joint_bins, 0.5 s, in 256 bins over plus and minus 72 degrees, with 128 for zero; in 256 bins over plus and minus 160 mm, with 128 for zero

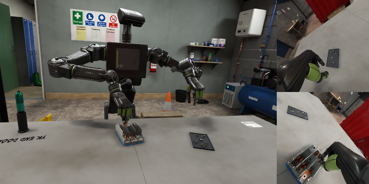R joints 72 38 -89 110 45 -60 52, 481 -59 97, 0 0 -100, 87 49 0, 0, tips 15 39 125, 16 58 126, 7 44 66, -10 42 59, -21 41 53. L joints 35 63 -31 124 43 -88 57, 455 316 174, 0 0 -100, -97 -25 0, 11, tips 15 -28 125, 15 -65 126, 6 -44 74, -10 -40 65, -22 -39 59. Torso joints 402. Base. Camera 1237 -176 441, -94 22 -25, 21 98 6

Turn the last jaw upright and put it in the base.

124 101 131 110 114 105 159 0 128 128 128 128 128 128 128 128 128 128 128 128 128 128 128 128 128 128 128 128 128 128 30 128 128 128 128 128 128 128 128 128 128 128 128 128 128 128 128 128 128 128
